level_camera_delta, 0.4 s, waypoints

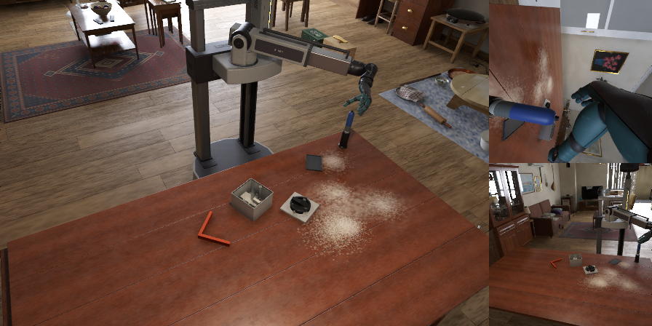R 557 922 1467, -73 55 -39, 38 -15 -91, 93, tips 15 -10 122, 21 104 119, 4 105 123, -12 106 119, -29 101 99. Base. Camera 1919, 2 66 75, 100 -3 0

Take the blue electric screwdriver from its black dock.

R523563525505487551500t500500500i500500500m500500500r500500500l500500500
